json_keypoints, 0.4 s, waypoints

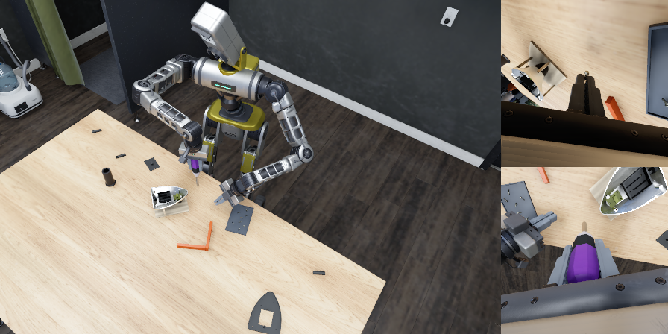R 451 18 1006, -1 1 -100, 18 -98 -1, 32. L 457 116 815, 22 -60 -77, 46 76 -46, 2. Base. Camera 1345 524 2222, -62 -19 -76, -35 94 5
{"right": {"points": [451.8, 17.0, 1125.9, 446.4, 43.4, 1006.1, 455.7, -7.6, 1005.7]}, "left": {"points": [430.7, 188.0, 907.1, 461.7, 124.0, 809.8, 451.4, 107.1, 820.2]}, "base": [0.0, 0.0, 0.000]}

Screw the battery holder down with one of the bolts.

{"right": {"points": [451.5, 17.0, 1126.7, 447.1, 38.5, 1006.9, 454.6, -2.7, 1006.5]}, "left": {"points": [422.9, 178.5, 896.1, 452.8, 99.3, 810.0, 454.9, 83.1, 829.5]}, "base": [0.1, 0.0, 0.000]}
